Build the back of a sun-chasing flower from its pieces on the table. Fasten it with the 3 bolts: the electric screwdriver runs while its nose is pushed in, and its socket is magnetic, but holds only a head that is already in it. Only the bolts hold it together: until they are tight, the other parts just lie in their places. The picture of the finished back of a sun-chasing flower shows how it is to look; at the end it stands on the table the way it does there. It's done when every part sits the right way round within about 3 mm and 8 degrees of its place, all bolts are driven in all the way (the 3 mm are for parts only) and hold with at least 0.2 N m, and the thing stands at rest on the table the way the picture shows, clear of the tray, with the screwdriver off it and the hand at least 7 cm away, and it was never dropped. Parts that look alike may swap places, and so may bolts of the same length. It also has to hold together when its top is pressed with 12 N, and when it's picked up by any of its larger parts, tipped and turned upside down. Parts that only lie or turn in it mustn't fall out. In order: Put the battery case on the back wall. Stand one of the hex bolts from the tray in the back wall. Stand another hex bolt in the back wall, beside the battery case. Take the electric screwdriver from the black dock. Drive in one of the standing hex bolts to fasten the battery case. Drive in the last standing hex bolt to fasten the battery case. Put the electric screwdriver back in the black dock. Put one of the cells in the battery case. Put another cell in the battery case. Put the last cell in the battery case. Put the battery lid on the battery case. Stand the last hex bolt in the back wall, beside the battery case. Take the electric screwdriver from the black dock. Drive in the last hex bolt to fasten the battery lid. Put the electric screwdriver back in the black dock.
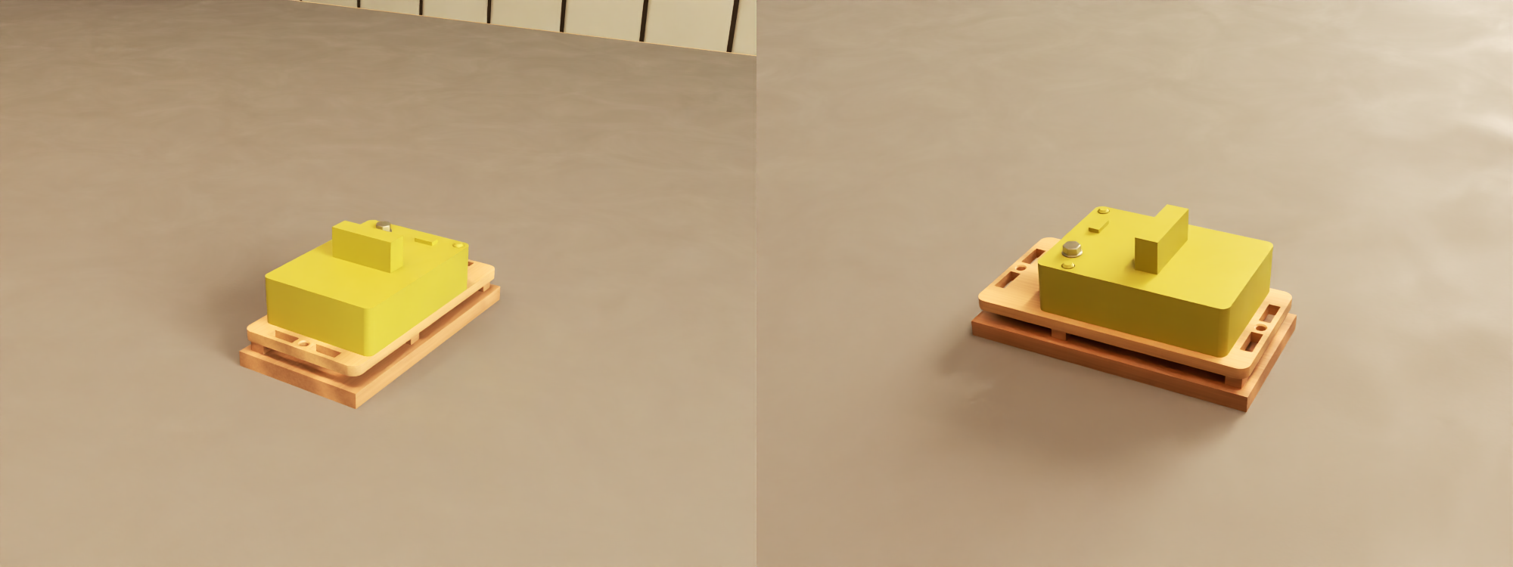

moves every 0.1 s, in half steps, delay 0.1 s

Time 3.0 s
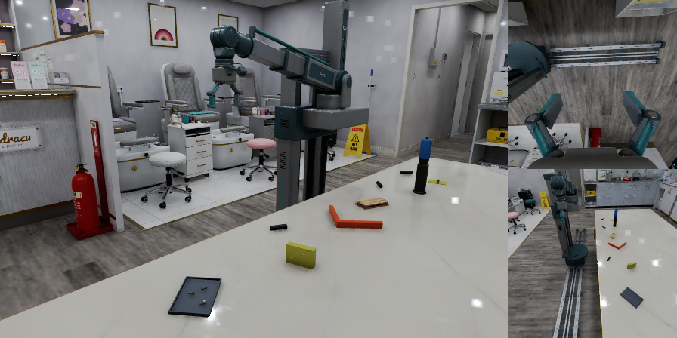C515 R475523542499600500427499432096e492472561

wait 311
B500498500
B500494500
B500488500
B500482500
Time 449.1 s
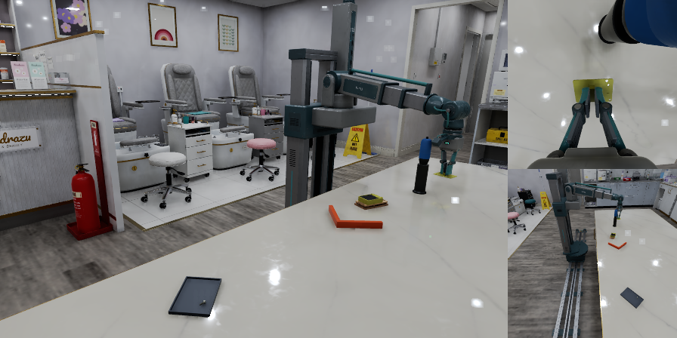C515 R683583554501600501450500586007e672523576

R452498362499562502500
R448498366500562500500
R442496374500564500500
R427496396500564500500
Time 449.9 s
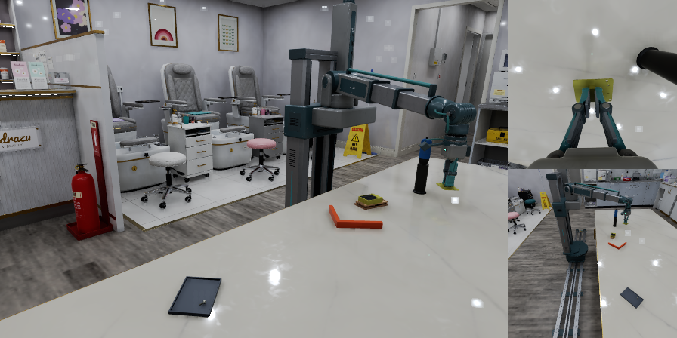C515 R663583519501600501515499599007e656523542

R360500493499562502500
R357500496500562500500
R359500497500564500500
R359500500500564500500
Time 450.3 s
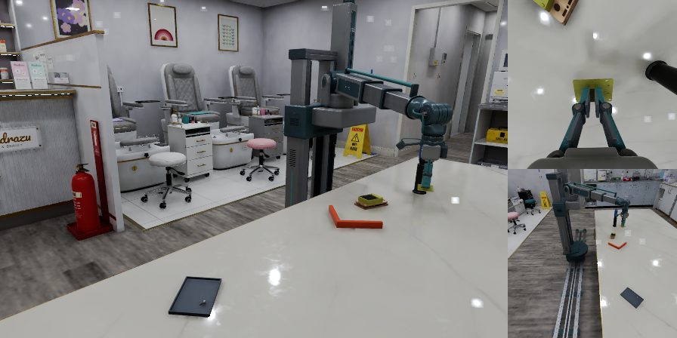C515 R642583517501600500547500588007e638523541

R358500502499562502500
R359500503499562502500
R364502501499560502500
R379508501500554500500
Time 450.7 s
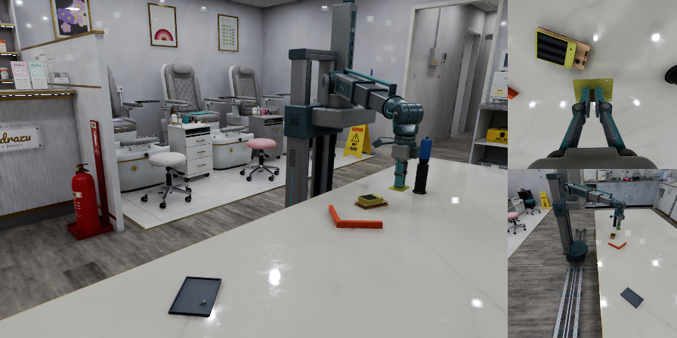C515 R617583517501600499577500564007e614523541

R399516501502544501500
R426524503502532501500
R452528503502520501500
R473526502500512500500
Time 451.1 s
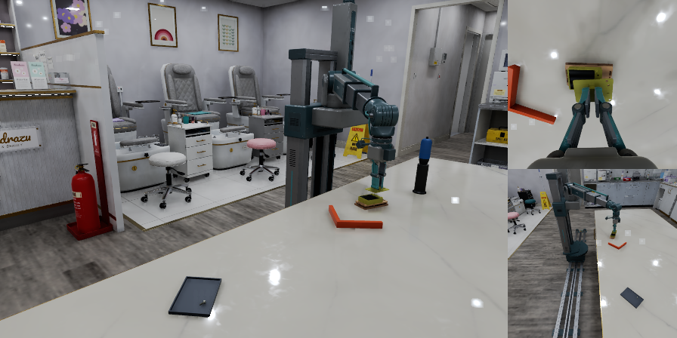C515 R603585517501600499589499545007e604524541

R487520500
R496514499
hold
hold
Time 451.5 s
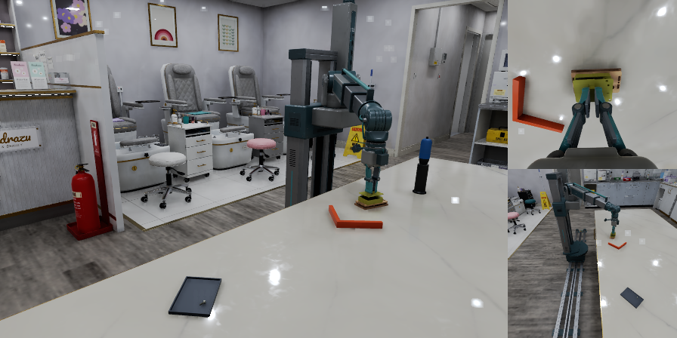C515 R599588517501600499591499541007e601528541

R500502500
hold
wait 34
R500504500
R500506500
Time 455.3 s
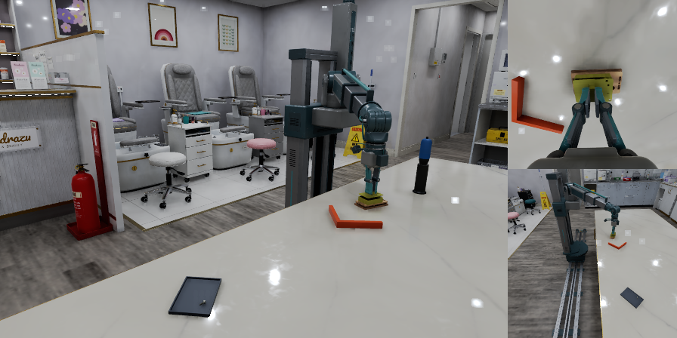C515 R599589517501600499591499541007e601528541

R500508500
R500508500500502500500
R500508500
R498508499
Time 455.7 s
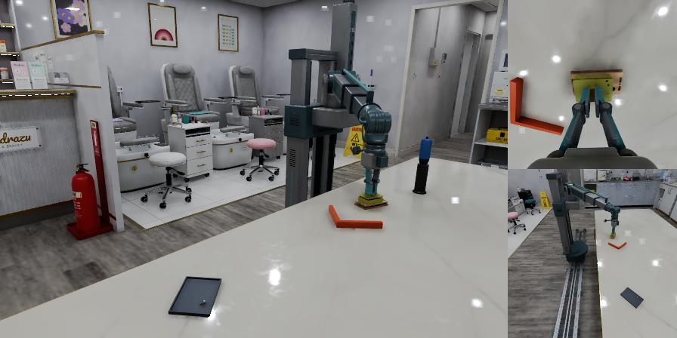C515 R599590517501600499592499540007e601529541

R498508499
R500506500
R500506500
R500500500
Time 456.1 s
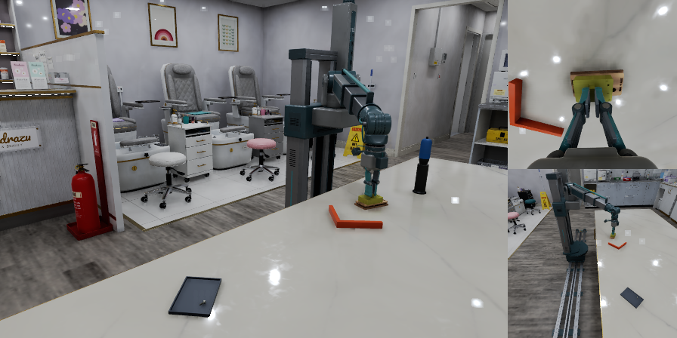C515 R599591517500600499592500540007e601530541

hold
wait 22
R500500500500500500515
R500500500500500500513
hold
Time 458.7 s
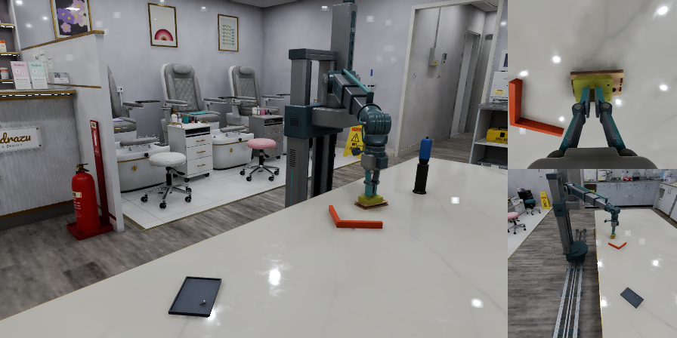C515 R599591517501600499592499540009e601530541

hold
hold
hold
hold
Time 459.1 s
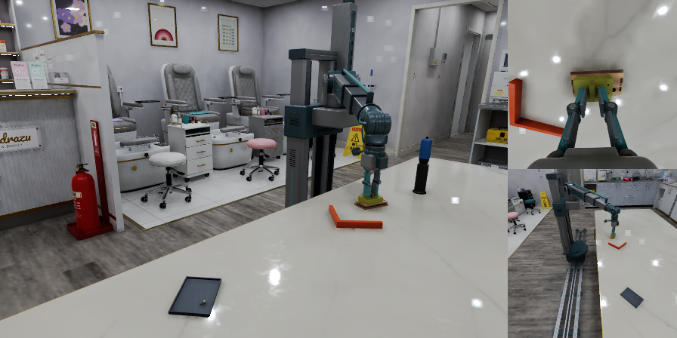C515 R599591517501600499592499540020e601530541

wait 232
R500494500
R500486500
R502474501
R502464501
R502458501
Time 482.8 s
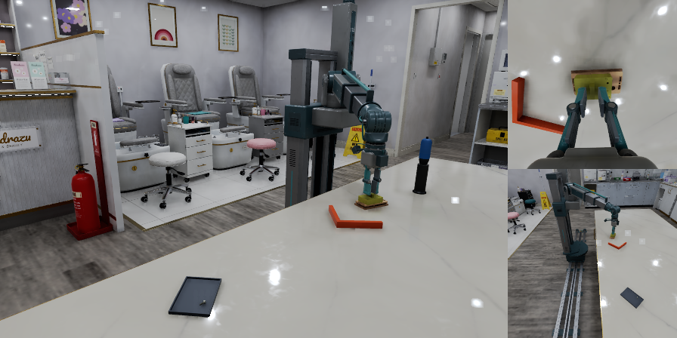C515 R599588517501600499592499540020e601528541

R502456501
R500462500
R500472500
hold
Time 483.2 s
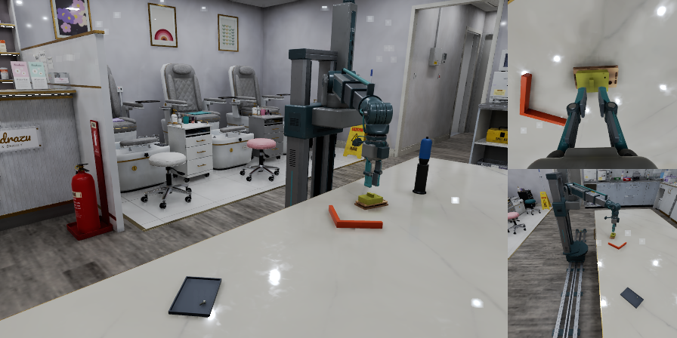C515 R599581517501600499592499540020e601522542

hold
hold
hold
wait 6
B501494500
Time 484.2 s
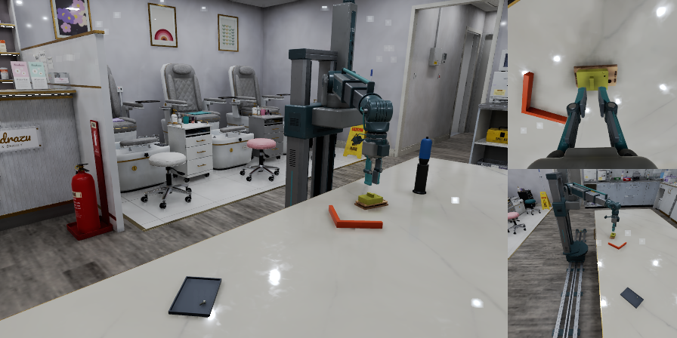C515 R599581517501600499592499540020e601521542

B501484500
R498502496 B500471500
B500459500
B500450500
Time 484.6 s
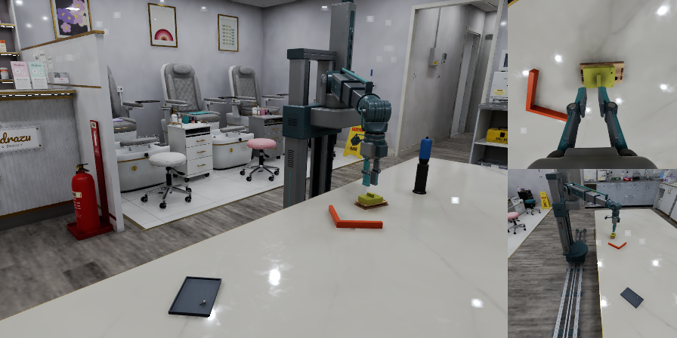C515 R595580513501600499592500540020e597521537

B500443500
B501437500
B501434500
B500435500
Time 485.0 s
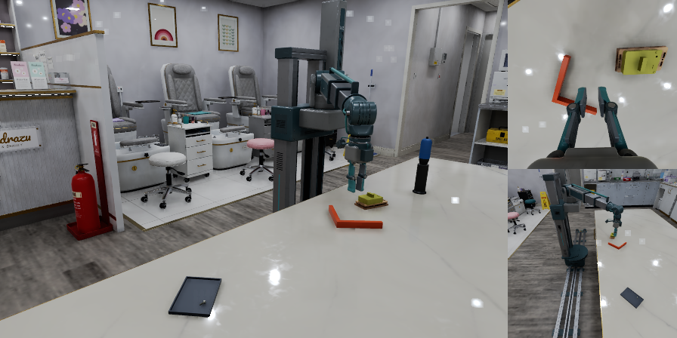C515 R578580496501600499592500540020e579521521

B500438500
B501443500
B501451500
B500460500
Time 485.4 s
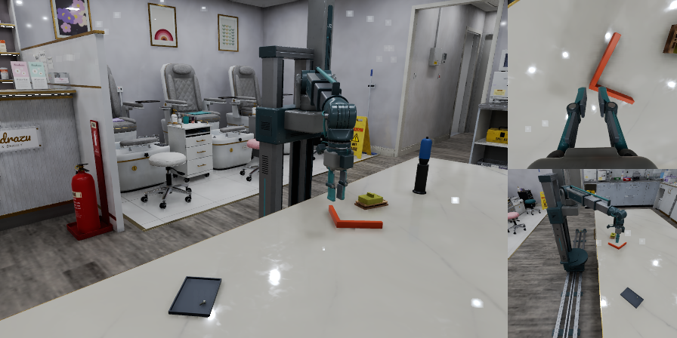C515 R558581478501600499592499540020e560521502

B500471500
B500483500
hold
hold
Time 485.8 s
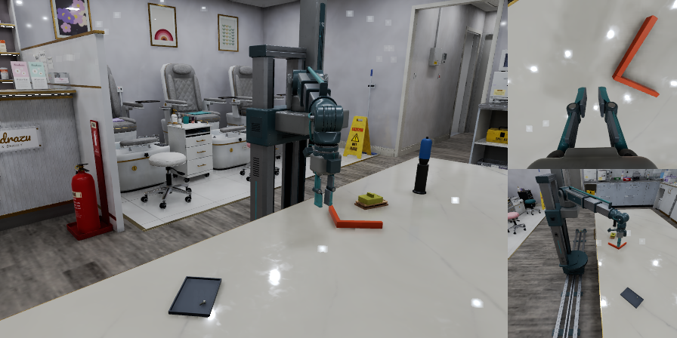C515 R548581468501600500592499540020e550521493

hold
hold
hold
hold
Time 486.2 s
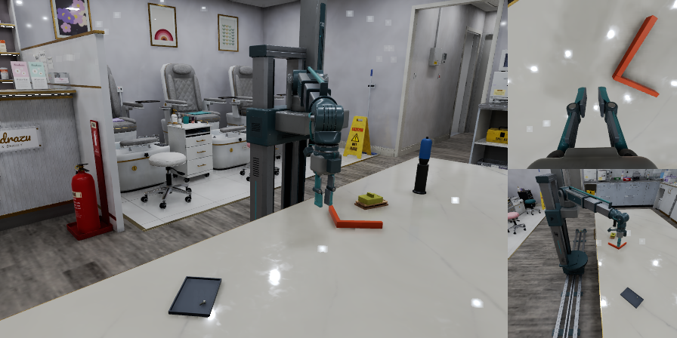C515 R549581469501600499592499540020e550521493

hold
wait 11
R500494500
R500486500
R497472500500498500500
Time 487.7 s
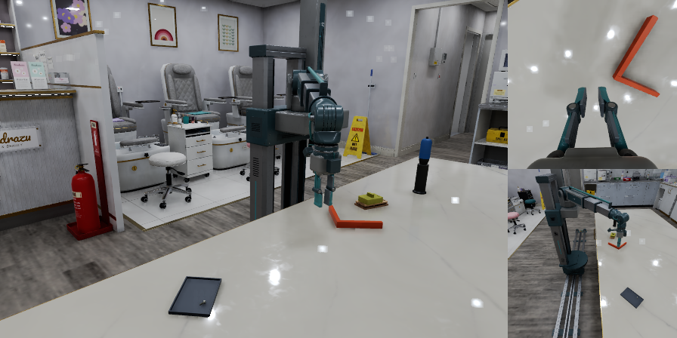C515 R548580469501600499592499540020e550520493

R496458499498494499493
R489452494497482498500
R482454488495470496500
R469468481492452497500
